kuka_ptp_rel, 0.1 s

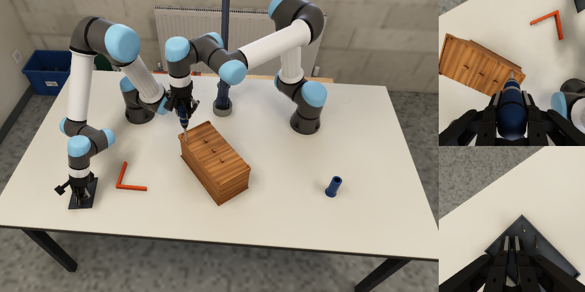R joints -25 21 128 169 94 10, 589 -540 33, 29 -20 -94, -58 -81 -1, 7. L joints 49 15 75 91 91 27, 353 -125 333, 2 -1 -100, -38 -92 0, 34. Camera 1195 72 1197, -62 -5 -78, -8 100 0

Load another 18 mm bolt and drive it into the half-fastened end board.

R: PTP_REL {A1 -0.01, A2 0.08, A3 0.03, A4 0.11, A5 0.00, A6 -0.01}
R: GRIP(8.6)
L: GRIP(24.0)
